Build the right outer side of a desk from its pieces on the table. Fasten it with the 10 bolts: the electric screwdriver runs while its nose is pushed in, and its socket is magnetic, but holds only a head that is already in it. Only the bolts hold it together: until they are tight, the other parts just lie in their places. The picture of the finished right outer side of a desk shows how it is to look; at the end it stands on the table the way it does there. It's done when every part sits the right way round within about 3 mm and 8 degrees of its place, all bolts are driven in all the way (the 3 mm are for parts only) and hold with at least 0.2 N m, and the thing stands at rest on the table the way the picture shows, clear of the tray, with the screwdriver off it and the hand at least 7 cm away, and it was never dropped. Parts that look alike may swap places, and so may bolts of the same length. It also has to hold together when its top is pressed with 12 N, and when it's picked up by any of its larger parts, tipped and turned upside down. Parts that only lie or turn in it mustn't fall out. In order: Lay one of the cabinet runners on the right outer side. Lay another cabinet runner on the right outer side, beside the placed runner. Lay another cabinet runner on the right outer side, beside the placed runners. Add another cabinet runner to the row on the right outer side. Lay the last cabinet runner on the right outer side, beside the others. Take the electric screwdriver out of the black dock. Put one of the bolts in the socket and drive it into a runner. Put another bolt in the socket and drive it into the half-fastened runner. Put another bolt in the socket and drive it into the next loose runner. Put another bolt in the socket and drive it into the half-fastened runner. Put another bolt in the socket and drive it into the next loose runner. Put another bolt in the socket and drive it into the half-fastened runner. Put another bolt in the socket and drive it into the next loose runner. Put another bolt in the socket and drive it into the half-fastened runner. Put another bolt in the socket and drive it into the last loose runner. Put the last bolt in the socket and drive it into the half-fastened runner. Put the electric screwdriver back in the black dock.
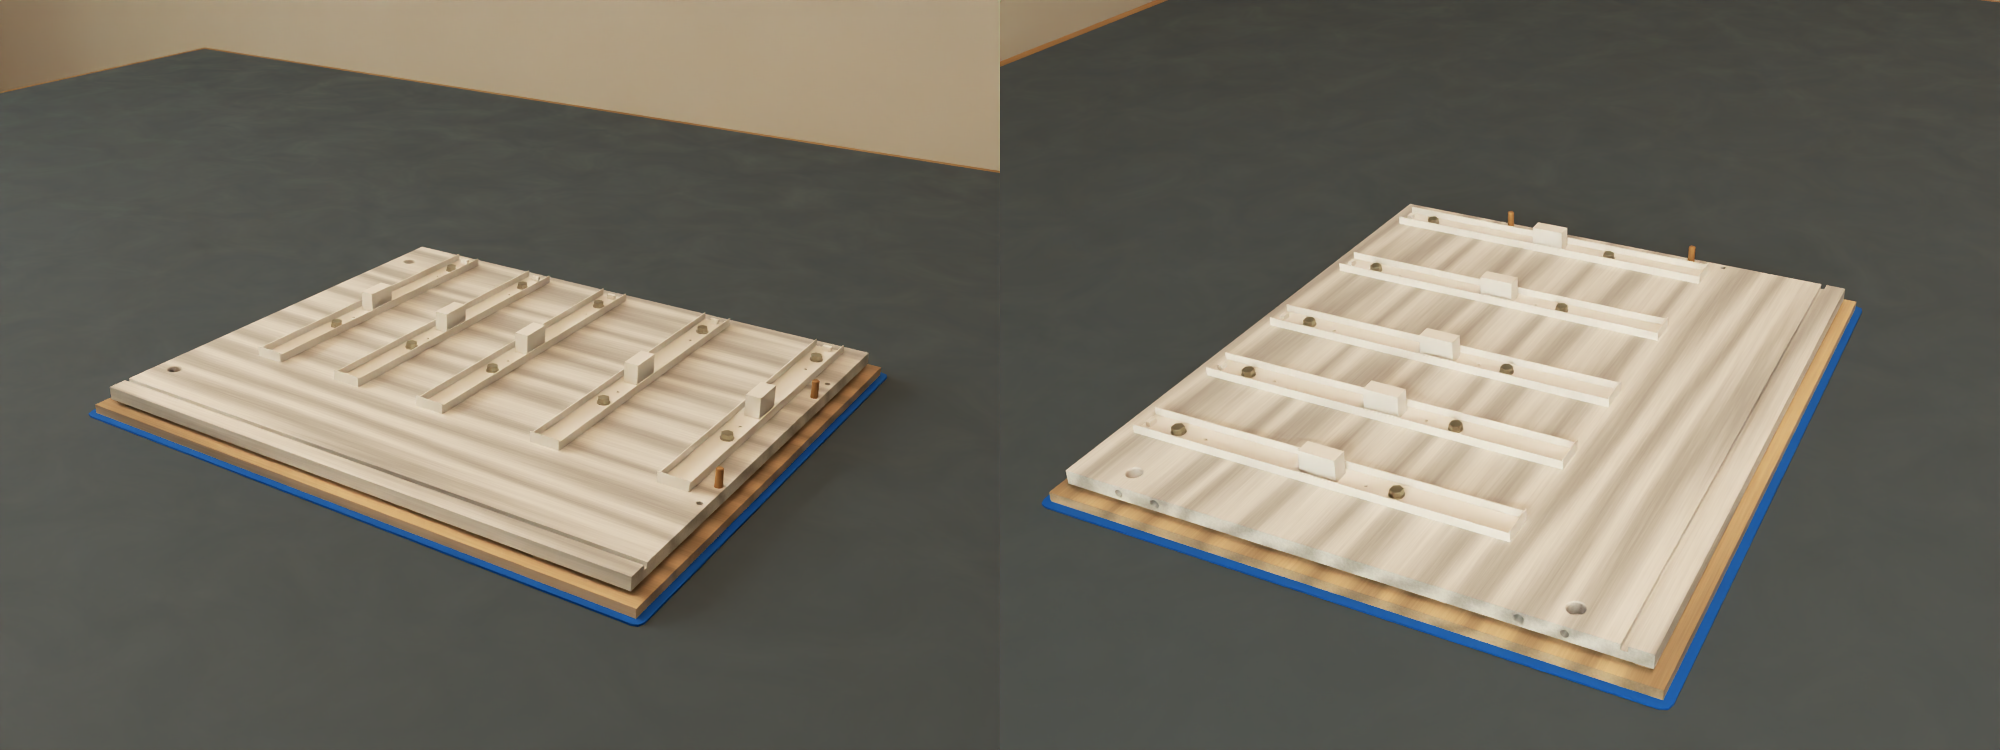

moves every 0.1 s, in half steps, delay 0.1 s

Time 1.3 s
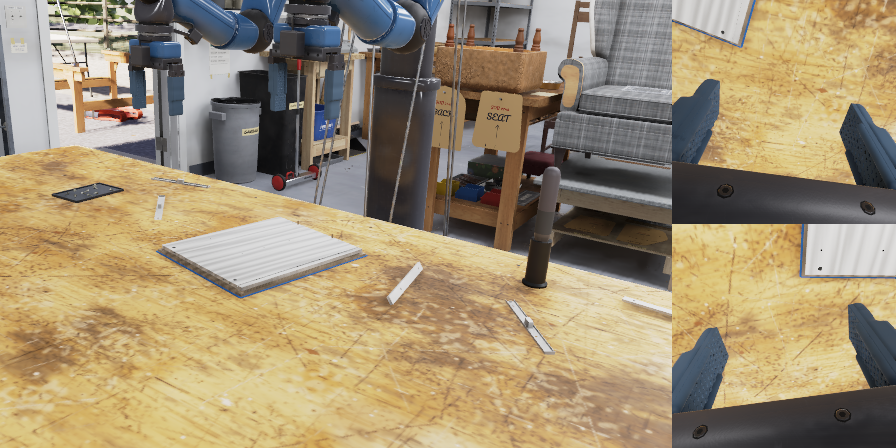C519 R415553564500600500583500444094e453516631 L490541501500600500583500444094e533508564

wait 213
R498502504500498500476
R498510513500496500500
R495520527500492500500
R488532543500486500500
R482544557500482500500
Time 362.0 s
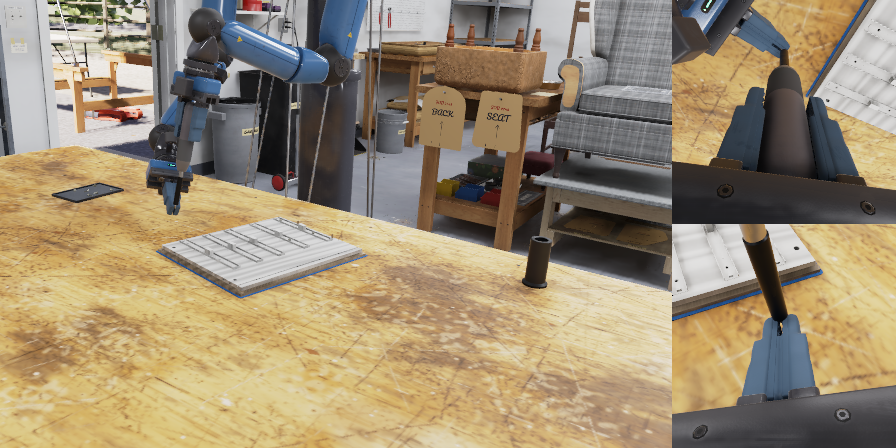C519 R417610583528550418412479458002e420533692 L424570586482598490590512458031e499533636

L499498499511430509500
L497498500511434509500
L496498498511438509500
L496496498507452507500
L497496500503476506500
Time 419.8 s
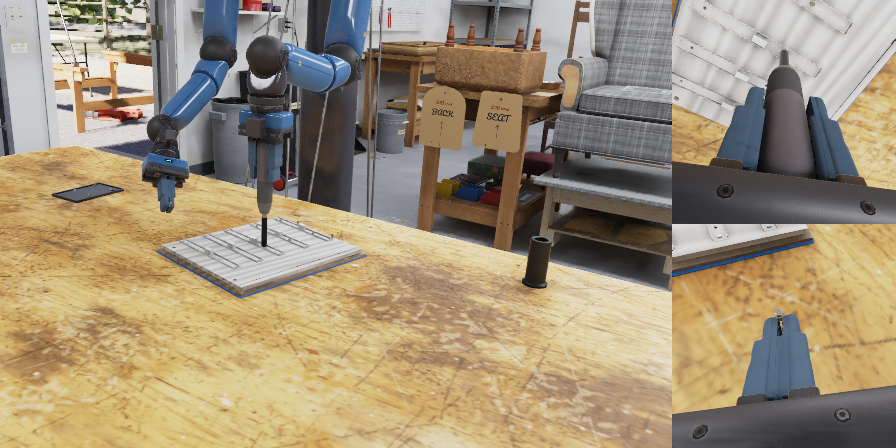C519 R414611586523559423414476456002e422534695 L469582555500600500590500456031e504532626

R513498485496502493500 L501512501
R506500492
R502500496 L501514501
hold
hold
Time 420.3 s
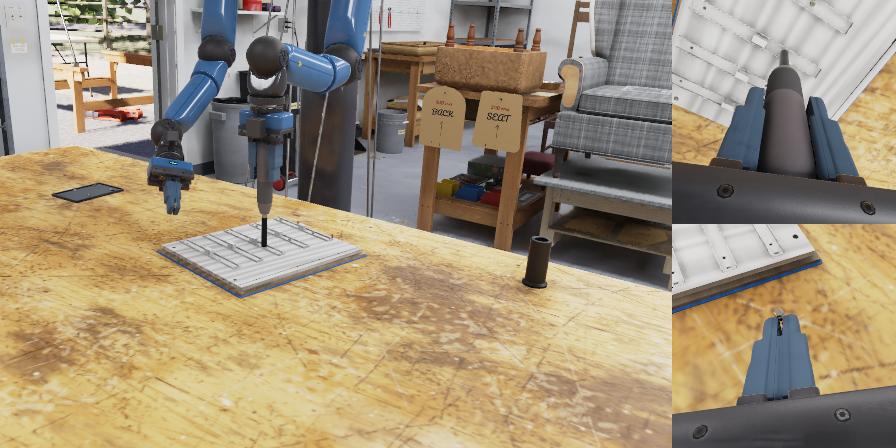C519 R417610584524556421412479458002e421534694 L469582555499600500590500456031e504532626

hold
hold
hold
hold
hold
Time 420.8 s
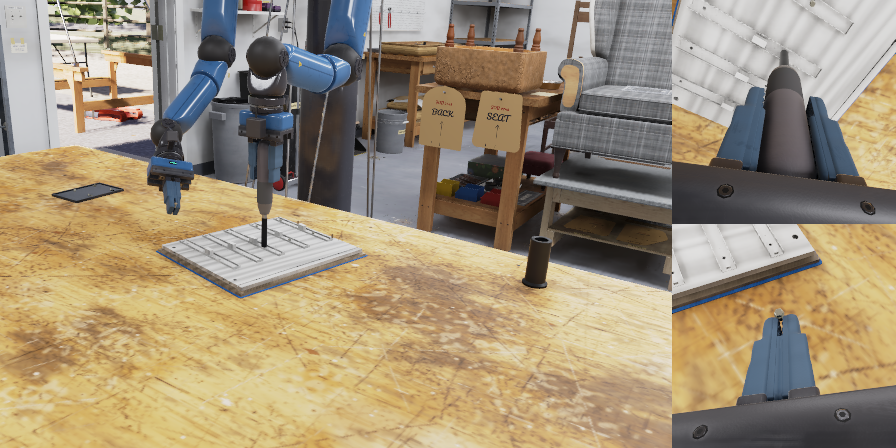C519 R417610584524556421412479458002e421534694 L469582555499600500590501456031e504532626

hold
hold
hold
hold
L501512501
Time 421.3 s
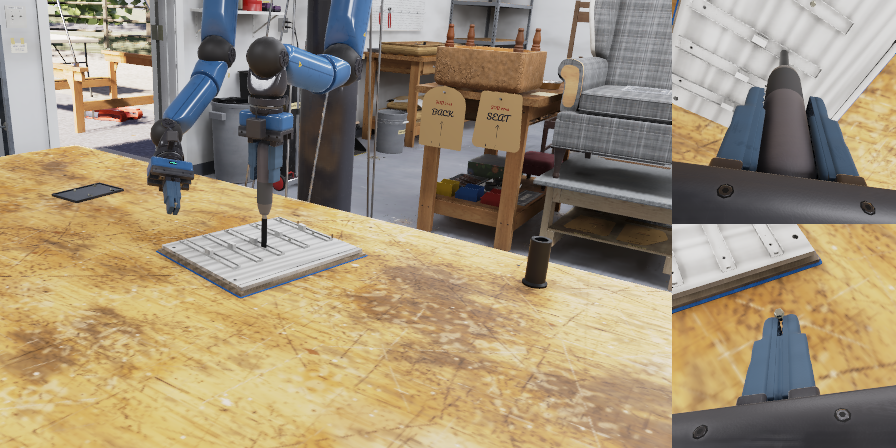C519 R417610584524556421412479458002e421534694 L469583555499600500590501457031e504532626

hold
hold
hold
hold
hold
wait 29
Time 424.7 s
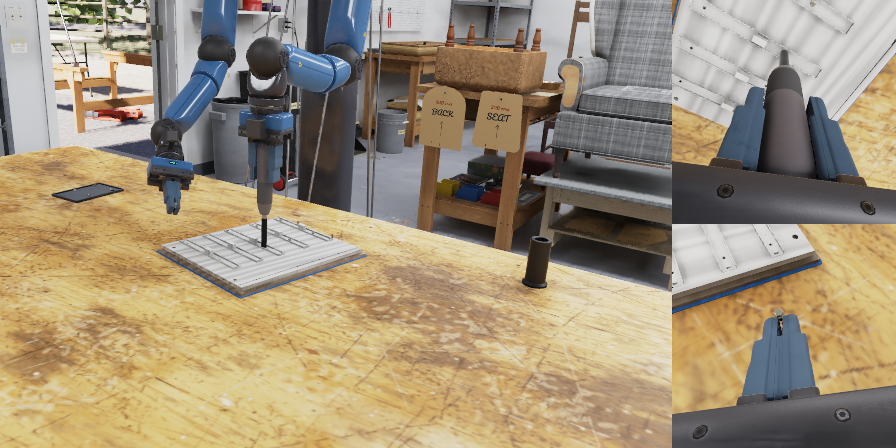C519 R417610584524556421412479458002e421534694 L469583555499600500590501456031e504532626

hold
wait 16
L501510501
L500506500
L500500500
L500494500
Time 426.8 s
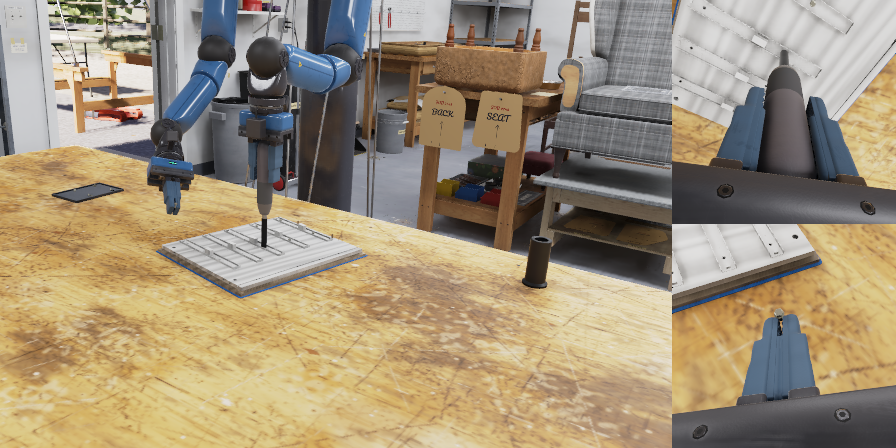C519 R417610583524556421412479458002e421534694 L469582555499600500590500456031e504532626

L500484503500502500500
L495474507499504501500
L487464518497508506500
L473466530494516511500
L459472547489526518500
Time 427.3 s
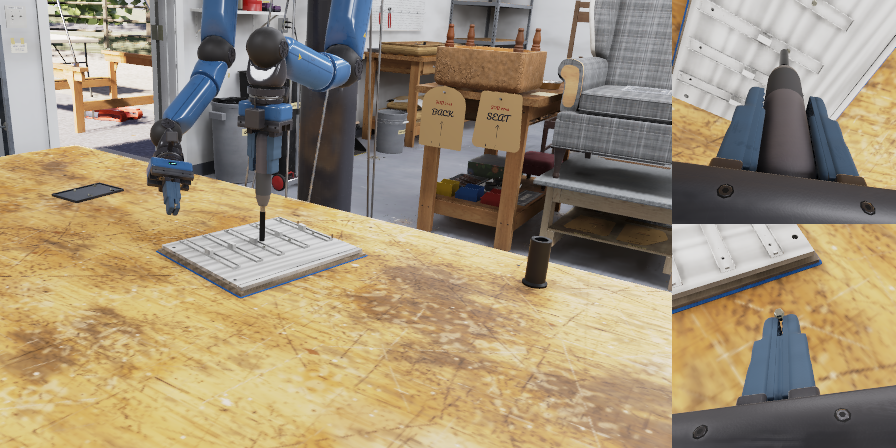C519 R417611583524557421412479457002e421534694 L467577557496600498587502451031e505533629

L448476559485532522500
L442480567481536523500
L436482573478540523500
L434482572476540525500
L435482568475536523500
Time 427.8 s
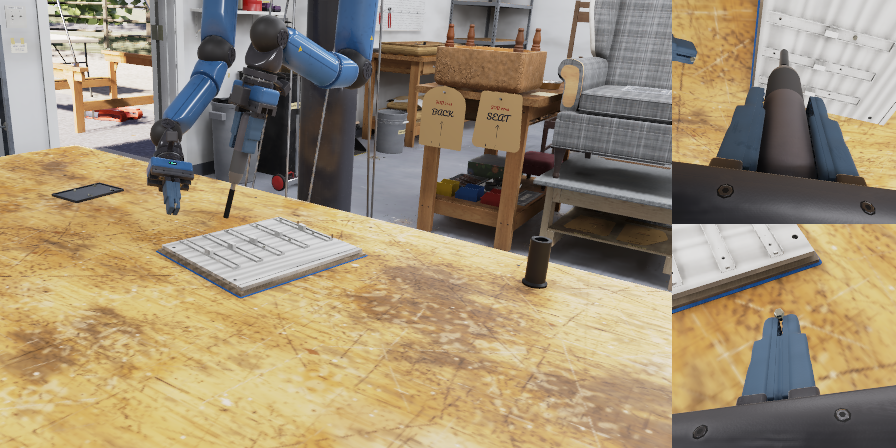C519 R417610583524556421412479457002e421534694 L452571575473595486565507424031e515535647

L443488559477532519500
L451494548481526515500
L463502531487518509500
L474508516491510505500
L484508506496504504500
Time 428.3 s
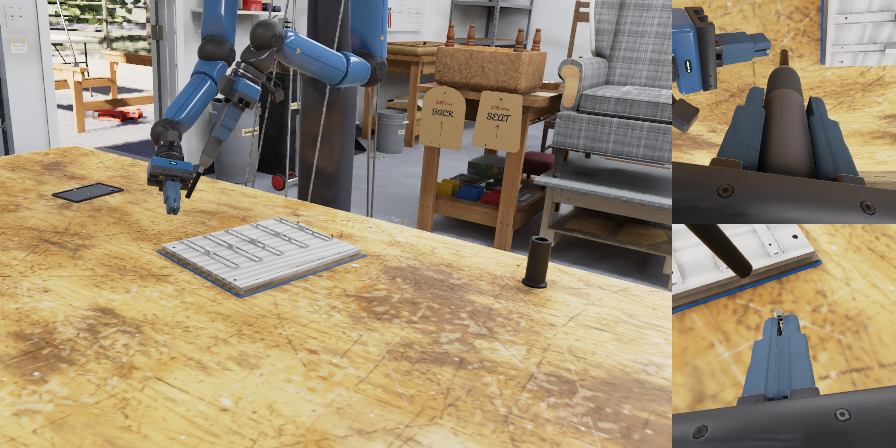C519 R417610583524556421412479457002e421534694 L439570588456587479544501410031e522534653

L493508501
hold
hold
hold
hold
hold
